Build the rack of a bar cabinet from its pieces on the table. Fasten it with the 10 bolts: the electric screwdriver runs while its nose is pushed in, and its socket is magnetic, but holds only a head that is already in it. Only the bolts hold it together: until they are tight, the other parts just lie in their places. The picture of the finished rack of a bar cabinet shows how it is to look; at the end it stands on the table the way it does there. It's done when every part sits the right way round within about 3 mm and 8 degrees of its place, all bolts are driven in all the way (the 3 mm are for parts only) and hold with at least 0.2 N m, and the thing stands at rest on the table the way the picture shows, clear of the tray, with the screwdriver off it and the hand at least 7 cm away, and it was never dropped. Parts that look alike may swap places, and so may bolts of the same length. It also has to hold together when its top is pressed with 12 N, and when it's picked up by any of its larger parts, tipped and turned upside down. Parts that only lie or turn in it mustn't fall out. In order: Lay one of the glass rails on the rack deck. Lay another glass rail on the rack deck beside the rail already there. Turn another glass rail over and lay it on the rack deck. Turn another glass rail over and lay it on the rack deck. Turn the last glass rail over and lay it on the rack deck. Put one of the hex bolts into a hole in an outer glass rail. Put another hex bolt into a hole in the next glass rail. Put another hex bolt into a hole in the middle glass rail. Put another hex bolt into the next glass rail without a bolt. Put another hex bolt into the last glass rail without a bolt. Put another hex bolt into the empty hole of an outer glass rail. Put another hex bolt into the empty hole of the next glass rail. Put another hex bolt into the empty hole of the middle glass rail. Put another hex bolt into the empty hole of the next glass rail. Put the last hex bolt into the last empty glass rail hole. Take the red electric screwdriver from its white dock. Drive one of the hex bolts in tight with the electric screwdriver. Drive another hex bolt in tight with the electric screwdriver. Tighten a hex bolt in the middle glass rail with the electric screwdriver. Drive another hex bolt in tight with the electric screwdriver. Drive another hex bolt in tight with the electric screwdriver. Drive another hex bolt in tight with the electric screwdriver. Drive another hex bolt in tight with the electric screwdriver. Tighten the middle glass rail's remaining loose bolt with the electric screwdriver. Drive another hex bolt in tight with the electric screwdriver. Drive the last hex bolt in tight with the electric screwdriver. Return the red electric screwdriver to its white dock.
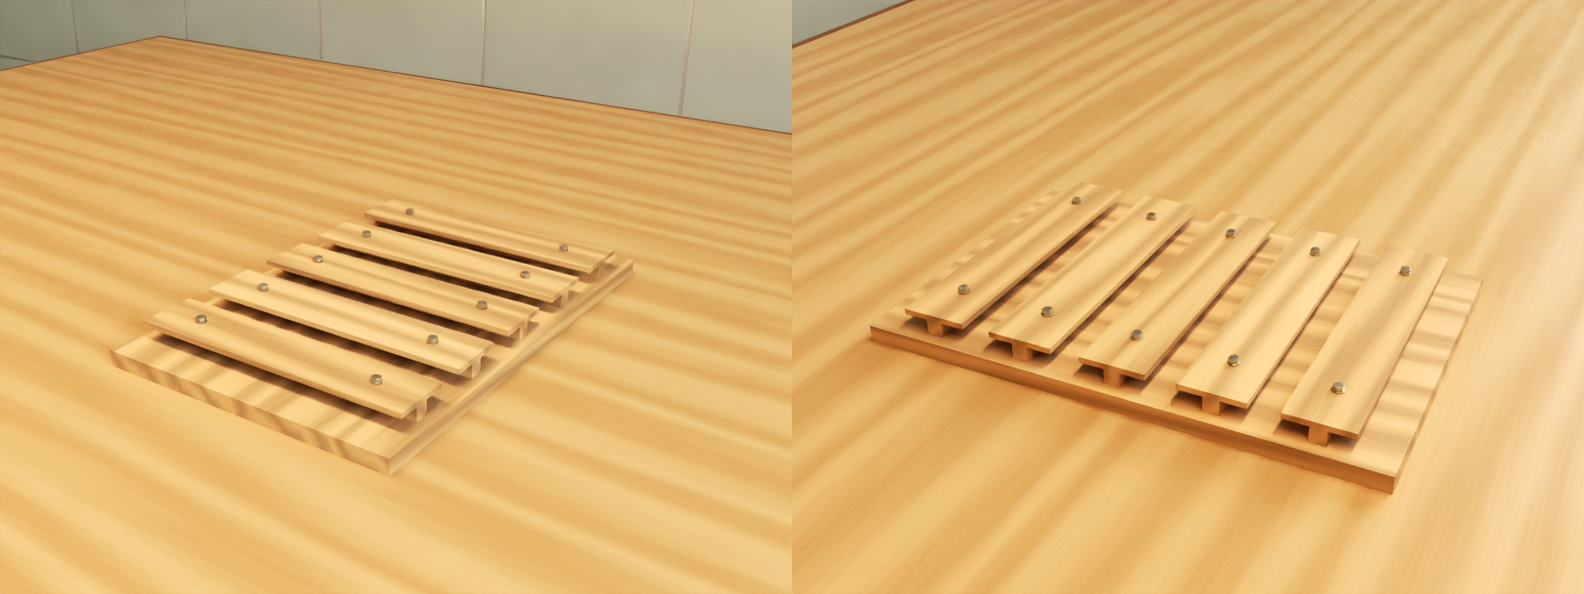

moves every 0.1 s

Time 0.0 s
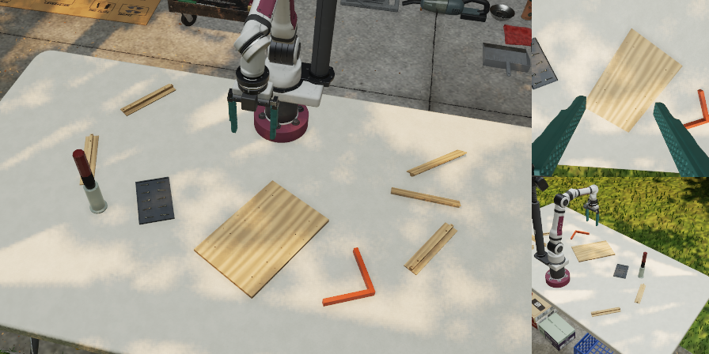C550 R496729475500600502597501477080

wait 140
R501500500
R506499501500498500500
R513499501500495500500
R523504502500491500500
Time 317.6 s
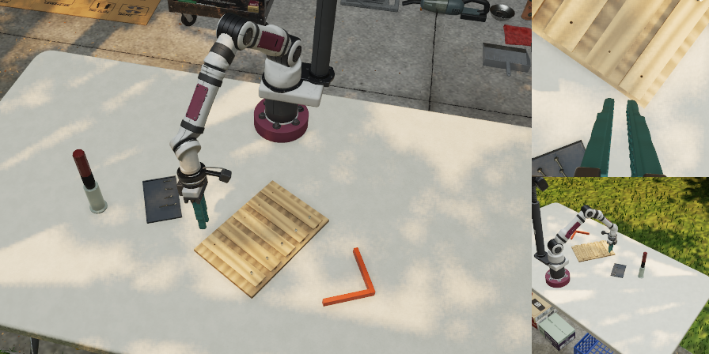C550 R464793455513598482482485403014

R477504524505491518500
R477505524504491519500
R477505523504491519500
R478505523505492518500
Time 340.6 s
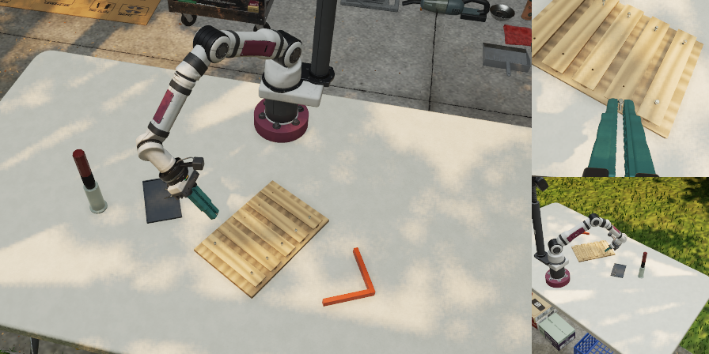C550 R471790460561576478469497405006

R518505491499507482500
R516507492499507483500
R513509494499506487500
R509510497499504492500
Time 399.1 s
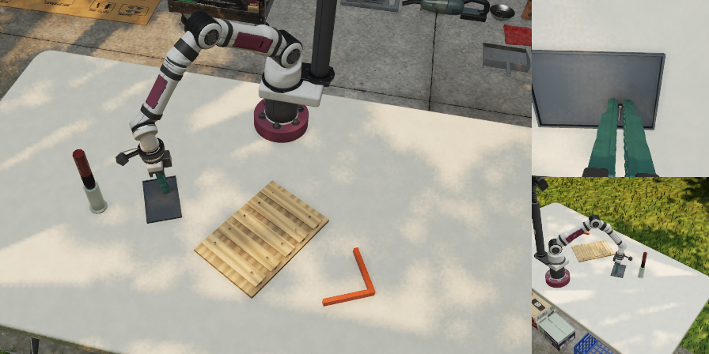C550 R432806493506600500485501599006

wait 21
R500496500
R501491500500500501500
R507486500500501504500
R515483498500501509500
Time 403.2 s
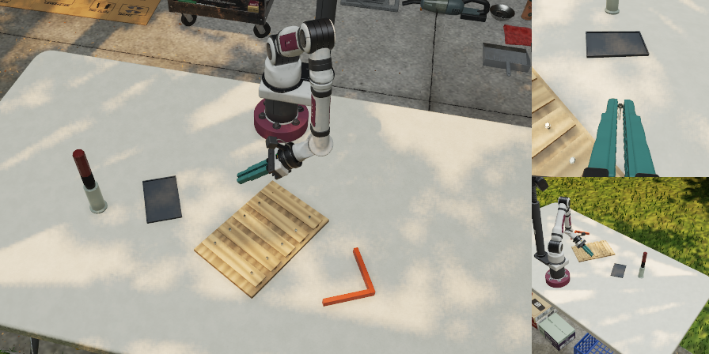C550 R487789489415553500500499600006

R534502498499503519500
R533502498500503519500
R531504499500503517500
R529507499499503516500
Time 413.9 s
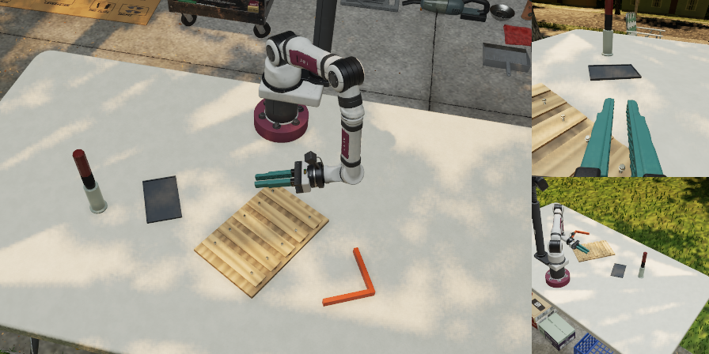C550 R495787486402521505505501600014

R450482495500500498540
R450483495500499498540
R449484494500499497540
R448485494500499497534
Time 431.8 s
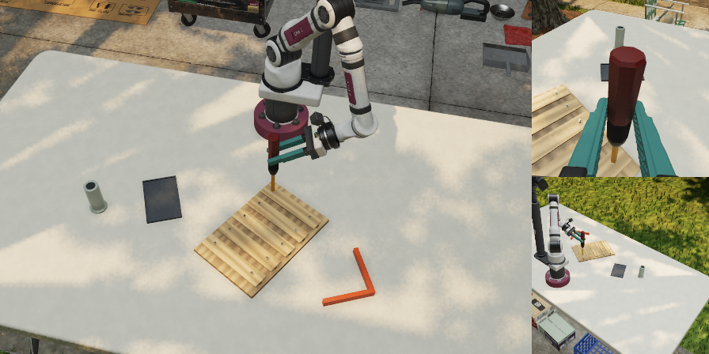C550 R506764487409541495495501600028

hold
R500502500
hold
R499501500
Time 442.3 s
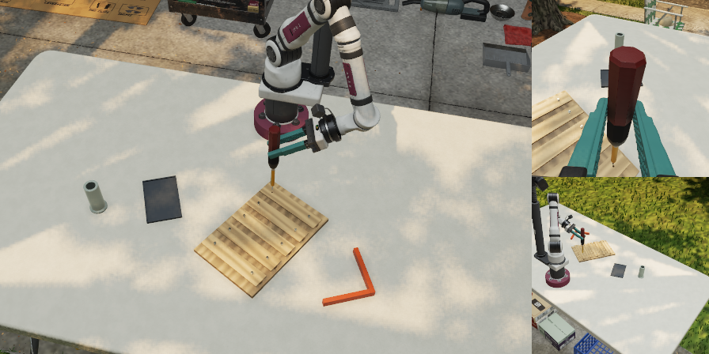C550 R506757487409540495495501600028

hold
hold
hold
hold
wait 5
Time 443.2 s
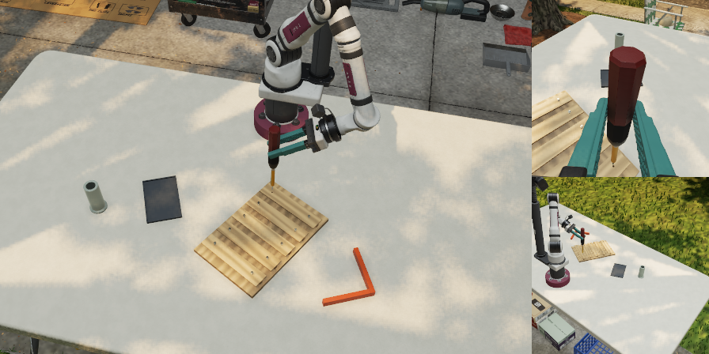C550 R506757487409540495495501600028

hold
hold
hold
hold
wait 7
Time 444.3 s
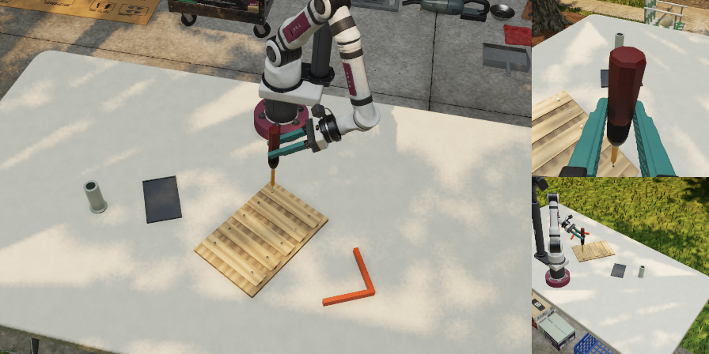C550 R506757487409540495495501600028

hold
hold
hold
hold
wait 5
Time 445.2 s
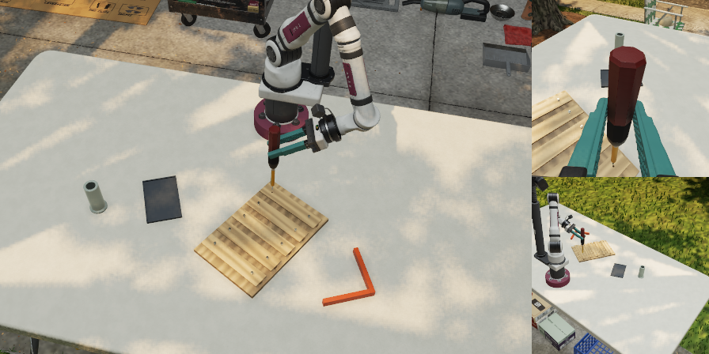C550 R506757487409540495495501600028

hold
hold
hold
hold
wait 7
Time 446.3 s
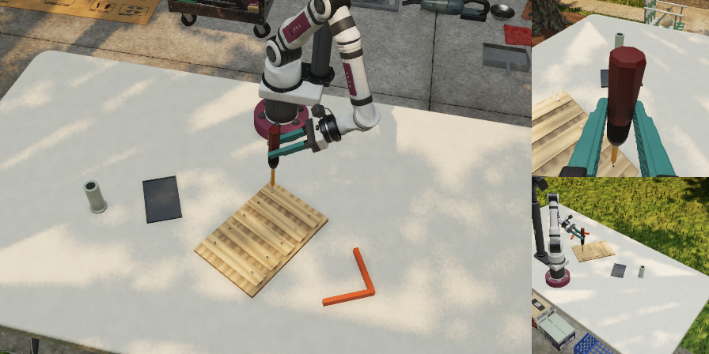C550 R506757487409540495495501600028

hold
R500501500
R500503501
R500504501
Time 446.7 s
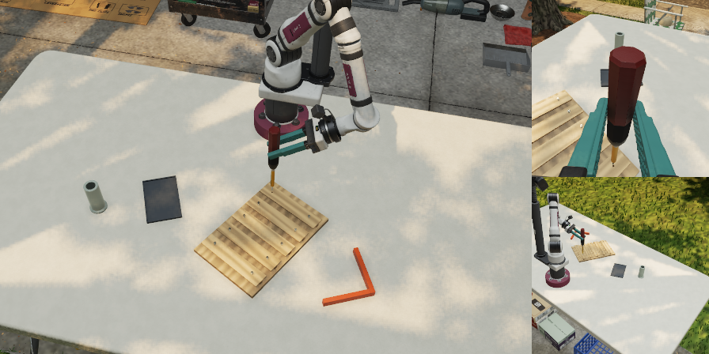C550 R506758487409540495495501600028

R500504501
R500504500
R500503500
R500502500
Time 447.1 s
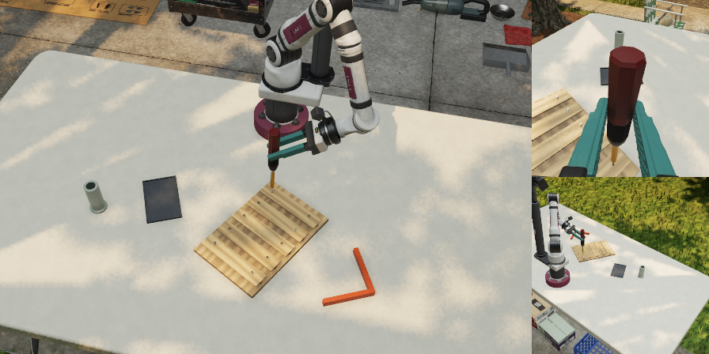C550 R506760487409540495495501600028

R500502500
hold
R500501500
hold
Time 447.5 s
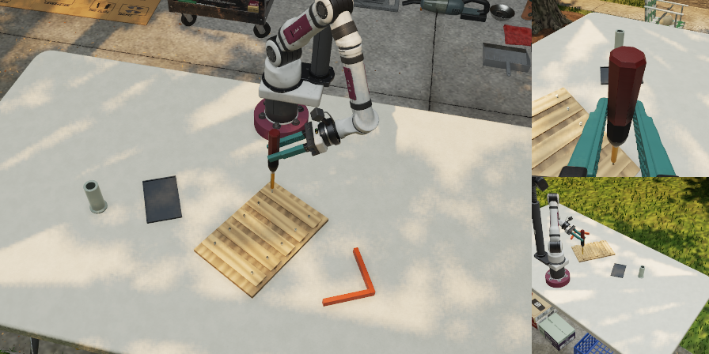C550 R506761487409540495495501600028

R500501500
hold
R500501500
hold
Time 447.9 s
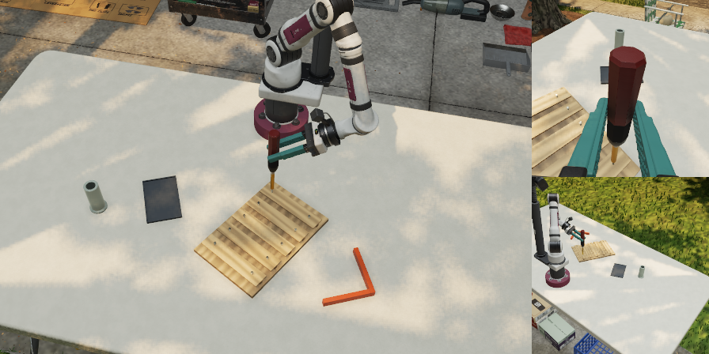C550 R506761487409540495495501600028

R500501501
hold
R500501500
hold
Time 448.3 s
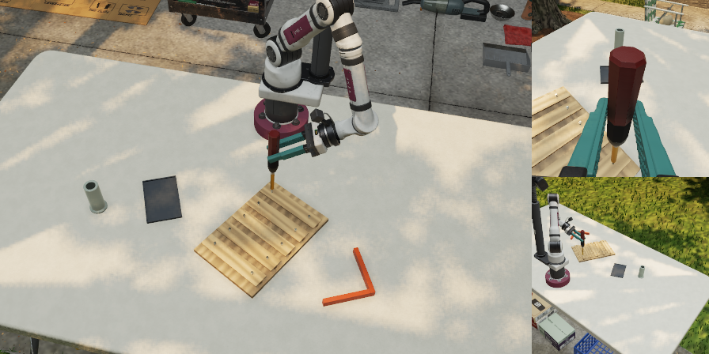C550 R505762487409540495495501600028

hold
hold
hold
hold
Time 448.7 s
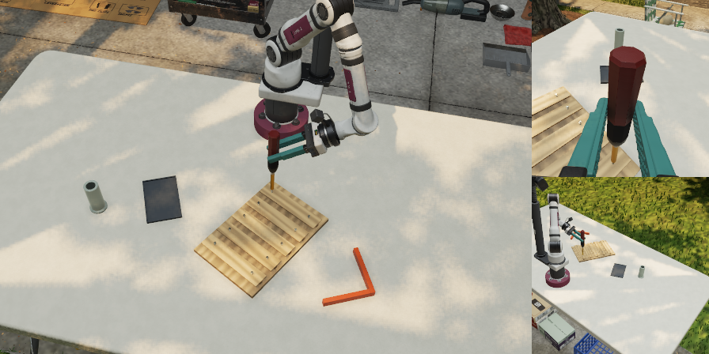C550 R505762487409540495495501600028

hold
hold
hold
hold
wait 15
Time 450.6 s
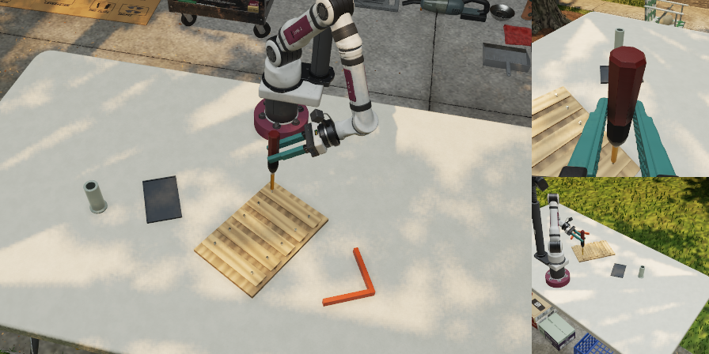C550 R505762487409541495495501600028

hold
hold
hold
hold
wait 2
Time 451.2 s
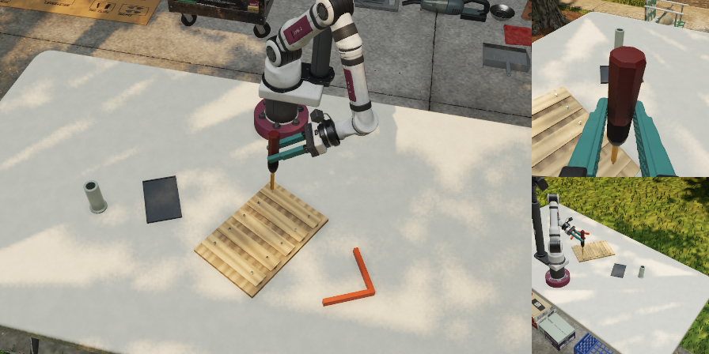C550 R505762487409540495495501600028

hold
hold
hold
hold
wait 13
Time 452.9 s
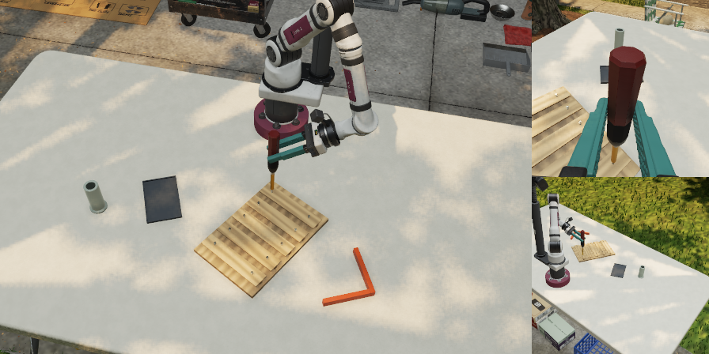C550 R505762487409540495495501600028

hold
R501500500
R501502500
R500503500
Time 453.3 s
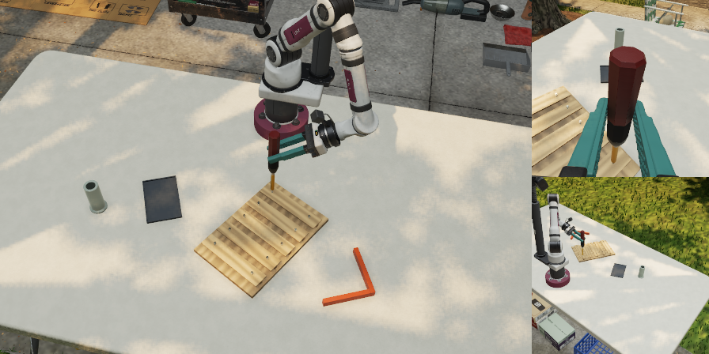C550 R506762487409540495495501600028

R500503500
R500502500
R500501500
R500501500
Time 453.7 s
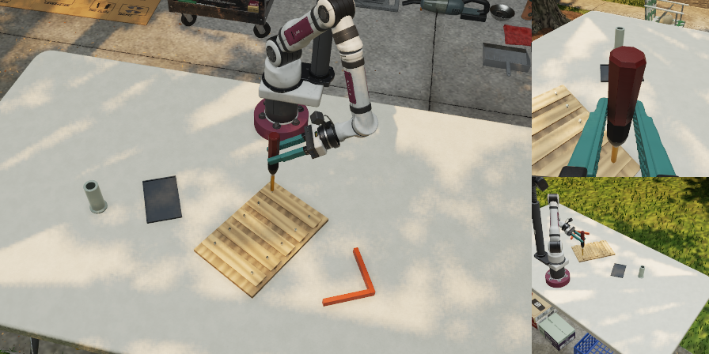C550 R506763487409540495495501600028

hold
R501500500
R501500500
R500501500
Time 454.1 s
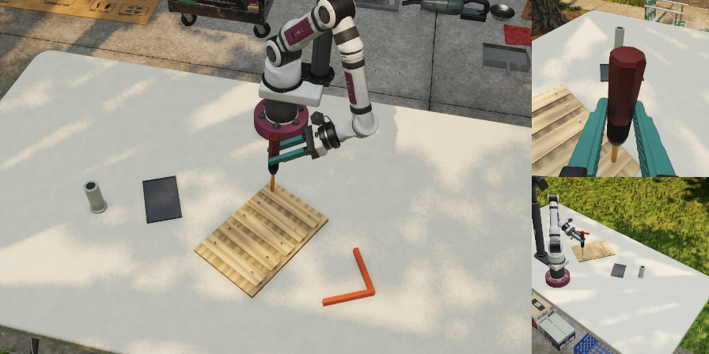C550 R506764487409540495495501600028

hold
R500501500
hold
R500499500
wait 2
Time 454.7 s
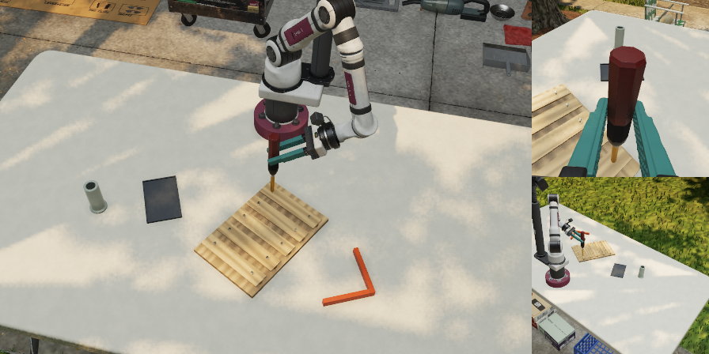C550 R506764487409540495495501600028

R500500500
hold
hold
hold
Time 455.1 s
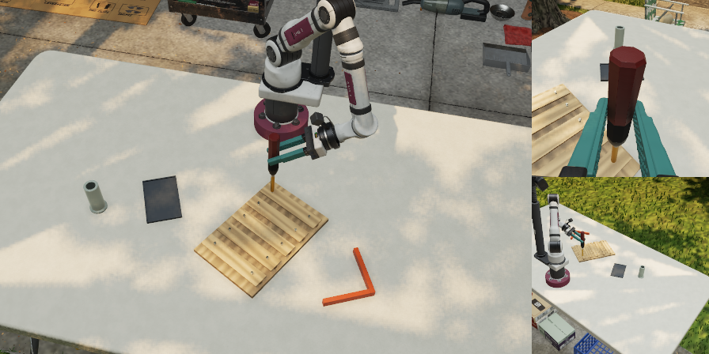C550 R506764487409541495495501600028

hold
hold
hold
hold
hold
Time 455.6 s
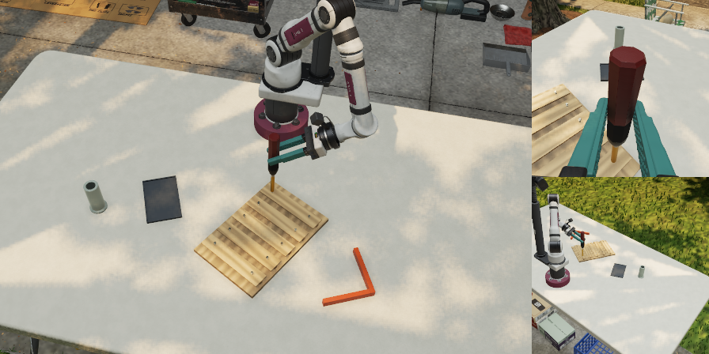C550 R506764487409540495495501600028

hold
hold
hold
hold
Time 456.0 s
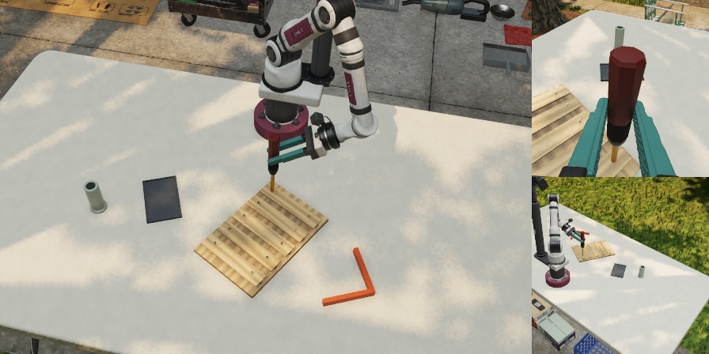C550 R506764487409541495495501600028

hold
hold
hold
hold
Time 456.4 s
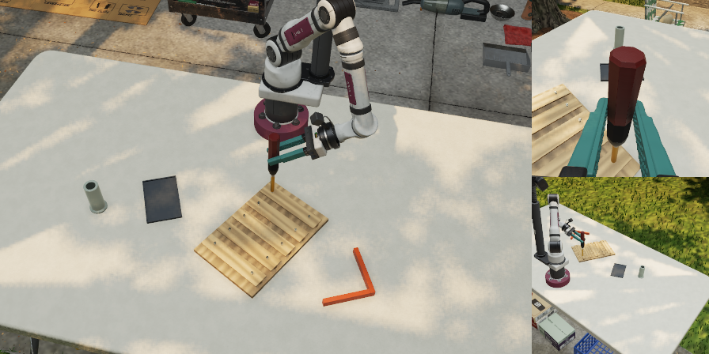C550 R506764487409540495495501600028

hold
hold
hold
hold
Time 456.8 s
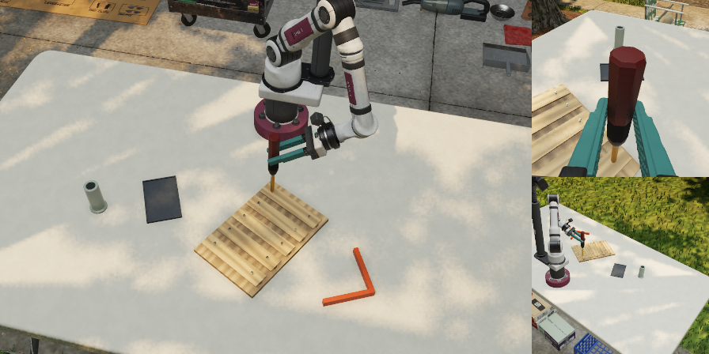C550 R506764487409541495495501600028

hold
hold
hold
hold
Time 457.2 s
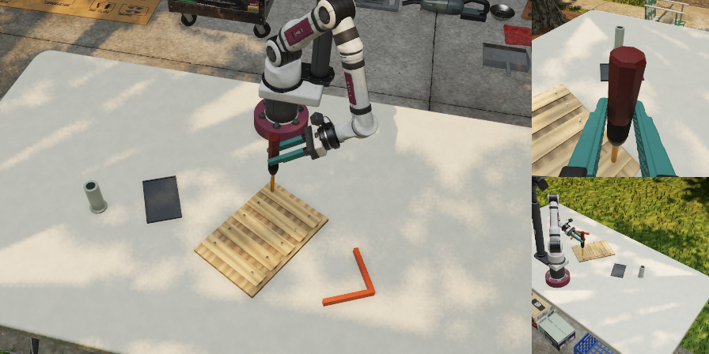C550 R506764487409541495495501600028

hold
hold
hold
hold
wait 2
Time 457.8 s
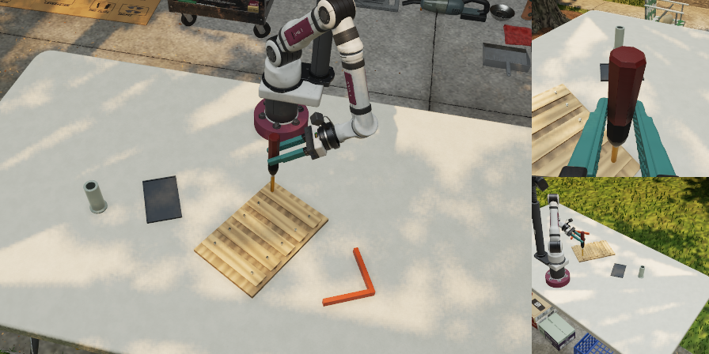C550 R506764487409541495495501600028

hold
hold
hold
hold
hold
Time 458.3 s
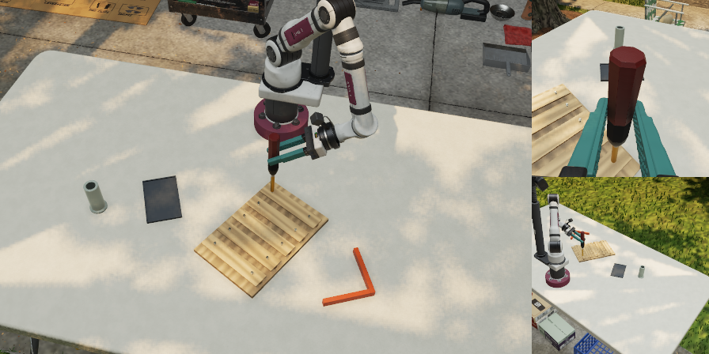C550 R506764487409541495495501600028

hold
hold
hold
hold
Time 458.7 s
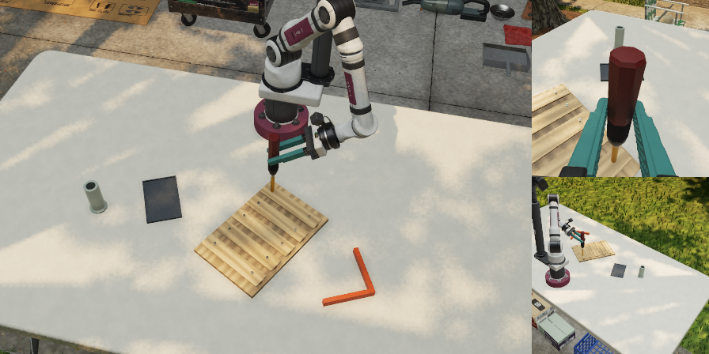C550 R506764487409540495495501600028

hold
hold
R500501500
R500502500
R500503500
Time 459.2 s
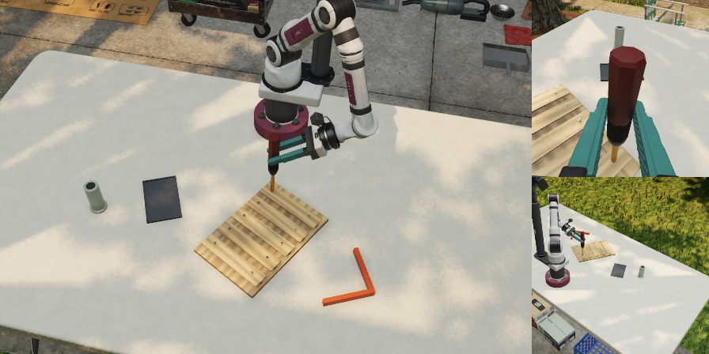C550 R506764487409540495495501600028

hold
hold
hold
hold
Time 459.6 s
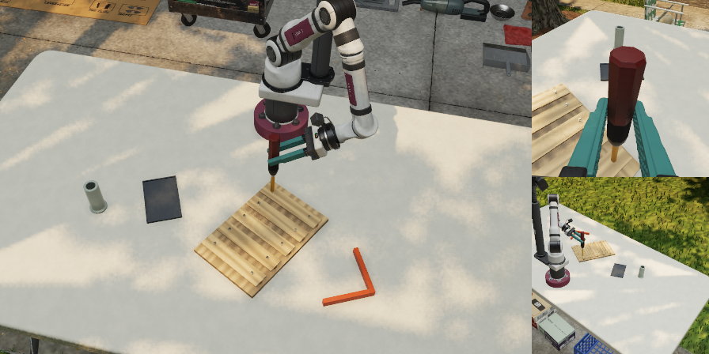C550 R506765487409540495495501600028

R500502500
hold
R499502500
R499502500
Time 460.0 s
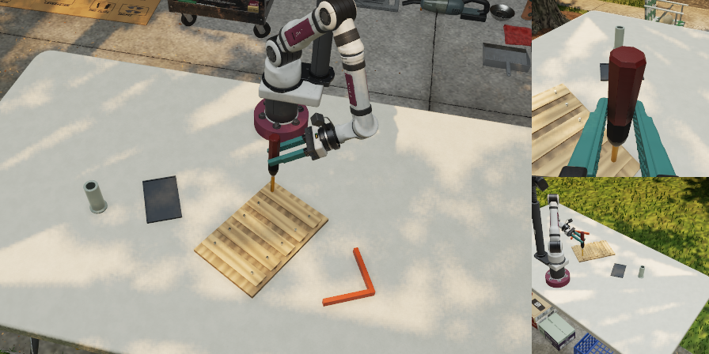C550 R506765487409540495495501600028

hold
R500502500
hold
hold
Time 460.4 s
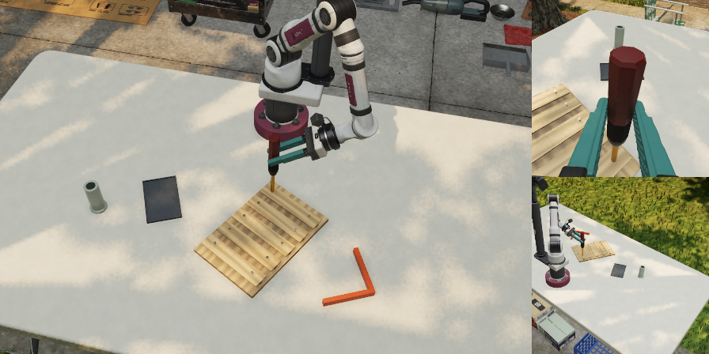C550 R506765487409540495495501600028

R499503500
hold
hold
R500501500
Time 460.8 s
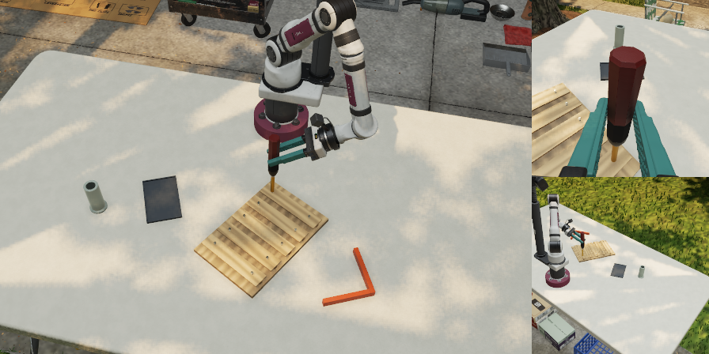C550 R506765487409540495495501600028

hold
R500502500
R499503500
hold
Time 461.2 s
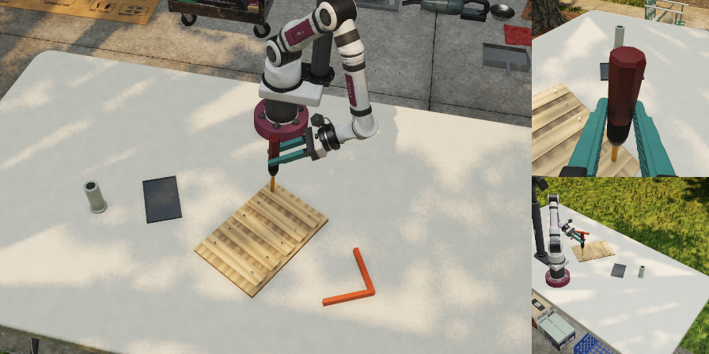C550 R506765487409540495495501600028

hold
hold
hold
hold
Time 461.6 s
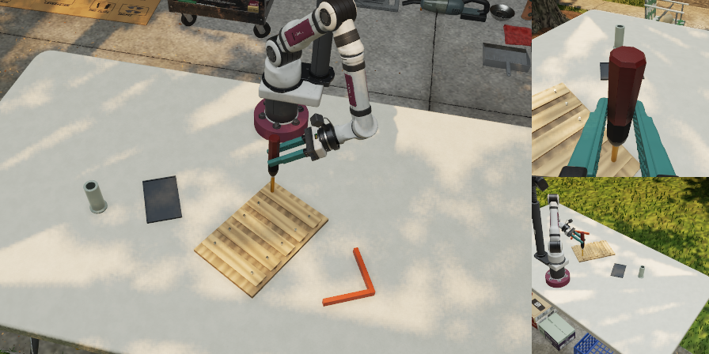C550 R506765487409540495495501600028

R500502500
hold
hold
R499503500
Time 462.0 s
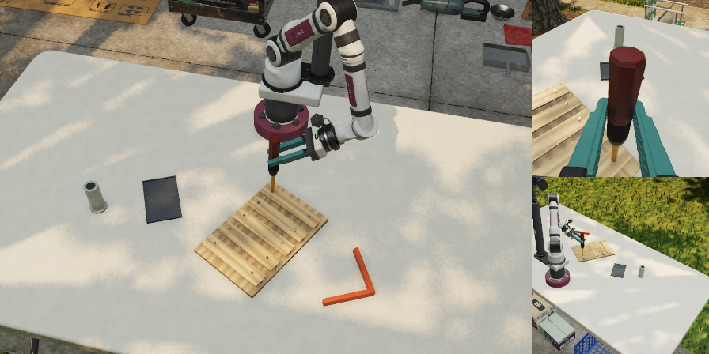C550 R506766487409540495495501600028

hold
hold
R500501500
hold
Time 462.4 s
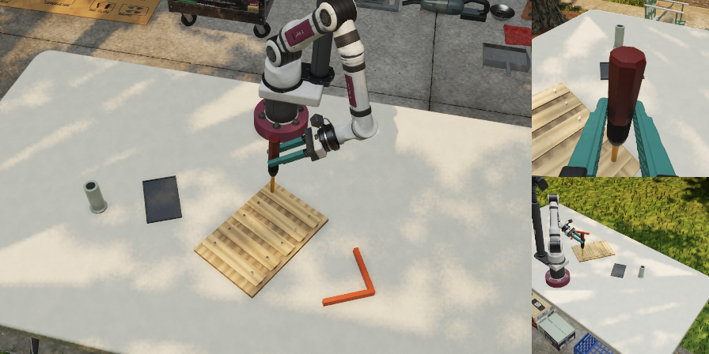C550 R506766487409540495495501600028

R500502500
R499503500
hold
hold
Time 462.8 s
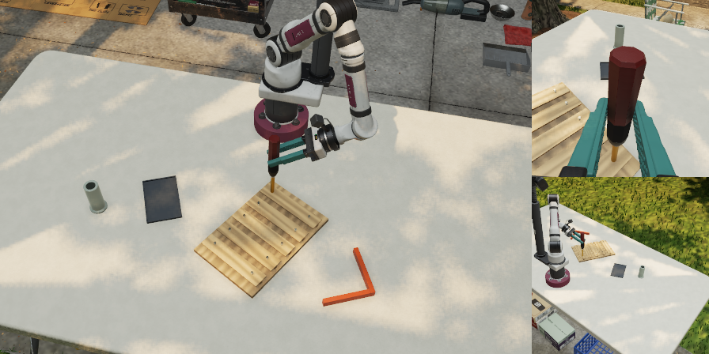C550 R506766487409540495495501600028

hold
hold
hold
hold
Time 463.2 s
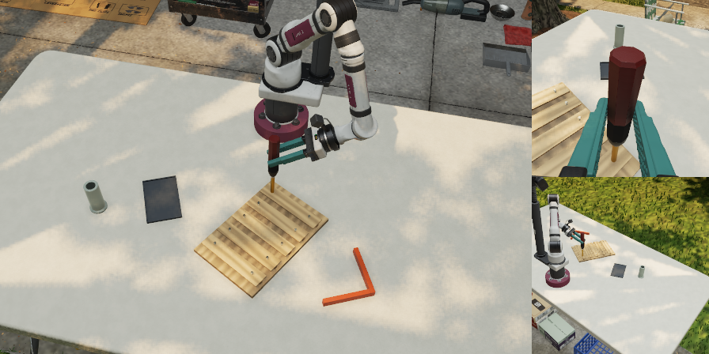C550 R506766487409540495495501600028

hold
R500502500
hold
hold
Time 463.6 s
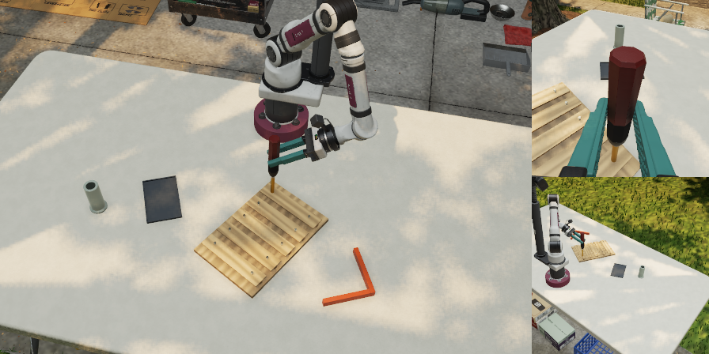C550 R506766487409540495495501600028

hold
R499502500
hold
hold
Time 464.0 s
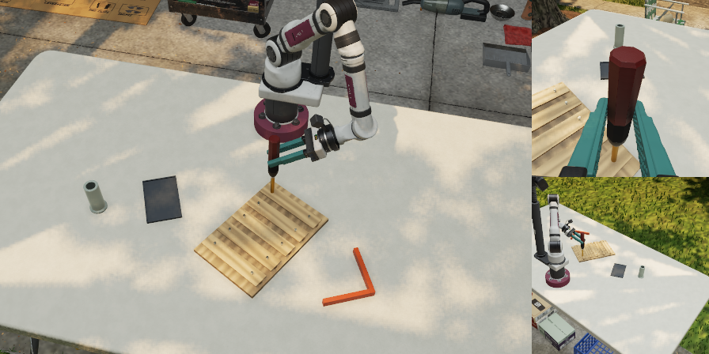C550 R506766487409540495495501600028

R500502500
hold
hold
hold
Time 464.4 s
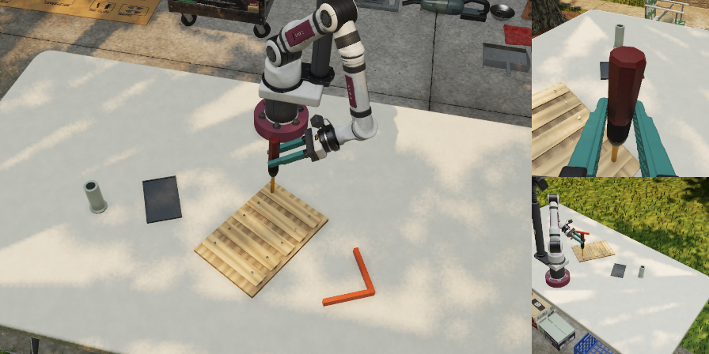C550 R506766487409540495495501600028

R499502500
hold
R500502500
hold
